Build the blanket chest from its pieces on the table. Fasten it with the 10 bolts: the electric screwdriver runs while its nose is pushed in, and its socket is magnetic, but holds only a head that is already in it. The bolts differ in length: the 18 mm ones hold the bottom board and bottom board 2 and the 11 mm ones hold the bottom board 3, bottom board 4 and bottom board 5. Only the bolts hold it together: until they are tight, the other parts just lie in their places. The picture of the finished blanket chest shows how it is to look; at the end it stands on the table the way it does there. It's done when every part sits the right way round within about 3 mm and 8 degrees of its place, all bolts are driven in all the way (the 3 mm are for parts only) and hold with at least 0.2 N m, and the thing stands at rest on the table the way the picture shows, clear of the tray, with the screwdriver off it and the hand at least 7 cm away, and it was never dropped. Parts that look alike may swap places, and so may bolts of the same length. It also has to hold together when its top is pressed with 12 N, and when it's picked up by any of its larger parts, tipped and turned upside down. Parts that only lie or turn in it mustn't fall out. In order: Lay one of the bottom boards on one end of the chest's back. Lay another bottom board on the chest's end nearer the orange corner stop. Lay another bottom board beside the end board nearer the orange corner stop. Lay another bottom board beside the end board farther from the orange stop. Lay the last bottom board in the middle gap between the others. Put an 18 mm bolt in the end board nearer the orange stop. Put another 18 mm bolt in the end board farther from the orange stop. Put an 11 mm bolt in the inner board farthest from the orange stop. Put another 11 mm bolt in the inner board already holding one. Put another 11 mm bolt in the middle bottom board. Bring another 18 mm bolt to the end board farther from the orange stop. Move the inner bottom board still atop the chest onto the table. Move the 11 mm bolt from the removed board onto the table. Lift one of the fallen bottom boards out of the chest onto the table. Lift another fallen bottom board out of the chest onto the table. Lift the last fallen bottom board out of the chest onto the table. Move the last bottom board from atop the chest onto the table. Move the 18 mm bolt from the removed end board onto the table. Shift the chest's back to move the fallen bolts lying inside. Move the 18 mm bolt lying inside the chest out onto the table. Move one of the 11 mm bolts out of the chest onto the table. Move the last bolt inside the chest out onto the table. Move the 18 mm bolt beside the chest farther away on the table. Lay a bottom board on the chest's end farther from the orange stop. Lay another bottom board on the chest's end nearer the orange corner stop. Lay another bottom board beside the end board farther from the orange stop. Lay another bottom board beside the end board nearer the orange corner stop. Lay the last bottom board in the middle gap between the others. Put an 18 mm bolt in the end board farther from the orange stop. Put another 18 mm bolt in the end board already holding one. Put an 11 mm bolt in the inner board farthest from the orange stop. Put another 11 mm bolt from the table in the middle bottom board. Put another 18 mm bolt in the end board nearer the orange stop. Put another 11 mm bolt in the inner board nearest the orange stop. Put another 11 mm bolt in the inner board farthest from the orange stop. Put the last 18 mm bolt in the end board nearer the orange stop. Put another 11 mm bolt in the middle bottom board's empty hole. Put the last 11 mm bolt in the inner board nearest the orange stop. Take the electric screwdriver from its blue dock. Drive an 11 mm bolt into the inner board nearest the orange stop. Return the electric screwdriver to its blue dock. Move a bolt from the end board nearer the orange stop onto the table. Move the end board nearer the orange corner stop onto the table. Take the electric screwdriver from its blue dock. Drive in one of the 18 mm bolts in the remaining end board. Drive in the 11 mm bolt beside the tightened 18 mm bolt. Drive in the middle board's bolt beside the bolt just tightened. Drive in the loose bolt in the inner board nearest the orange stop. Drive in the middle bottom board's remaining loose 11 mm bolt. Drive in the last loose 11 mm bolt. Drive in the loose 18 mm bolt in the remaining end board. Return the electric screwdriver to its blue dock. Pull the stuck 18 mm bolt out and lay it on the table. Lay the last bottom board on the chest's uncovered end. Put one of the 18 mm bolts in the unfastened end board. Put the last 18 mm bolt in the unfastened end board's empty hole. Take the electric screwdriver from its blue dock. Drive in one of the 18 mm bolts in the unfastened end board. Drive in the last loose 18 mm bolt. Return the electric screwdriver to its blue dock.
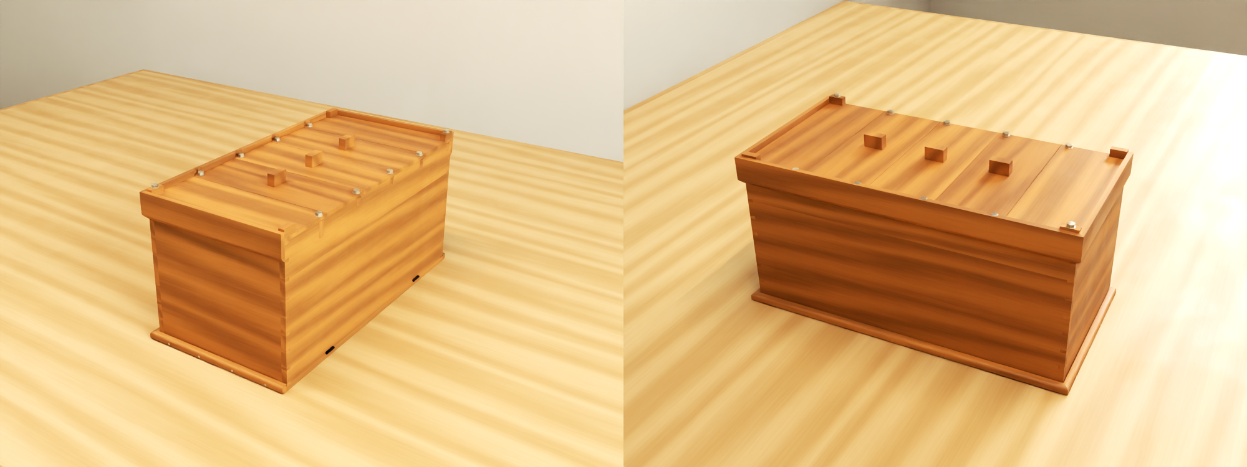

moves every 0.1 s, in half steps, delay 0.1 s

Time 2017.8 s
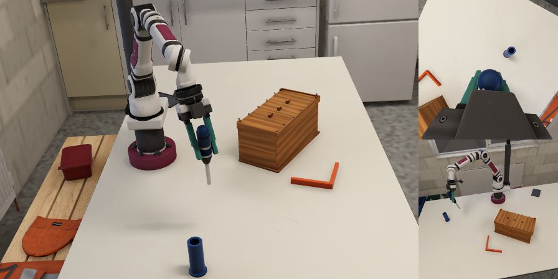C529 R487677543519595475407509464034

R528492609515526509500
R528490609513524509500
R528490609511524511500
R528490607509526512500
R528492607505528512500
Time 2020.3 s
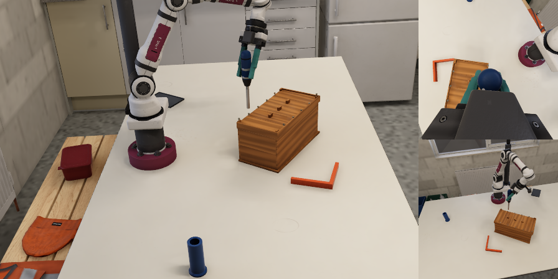C529 R517672652473587458416500554033

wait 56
R500504498
R500510496
R500516496
R500520498
R500516500
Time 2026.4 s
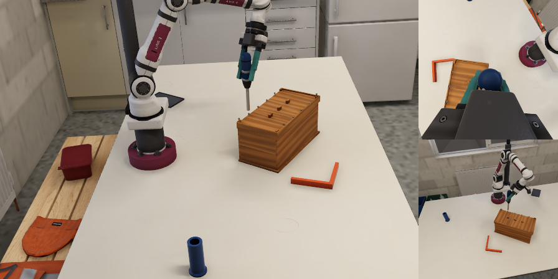C529 R517675652473587458416500554033

R500510500
R502506500
R502506502
R500506502
R500506500
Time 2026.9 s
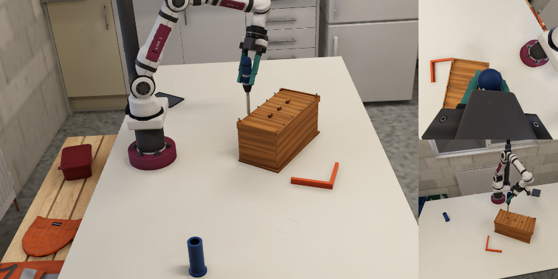C529 R517678652473587458416500554033

R500506500
R500508500
R500508500
R500508498
hold
